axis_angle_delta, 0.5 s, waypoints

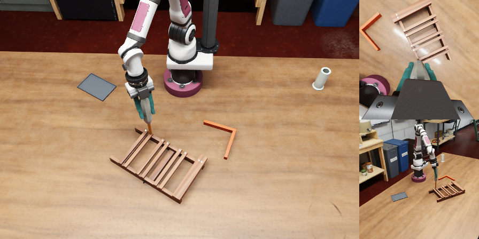R 295 -107 188, 18 10 -98, 50 -87 0, 30. Camera 903 62 1084, -55 -5 -84, -6 100 -3

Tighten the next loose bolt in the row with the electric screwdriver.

position: 0.0 0.0 -0.2; rotation: -0.58 0.71 -0.40 0.1; gripper: 0.0
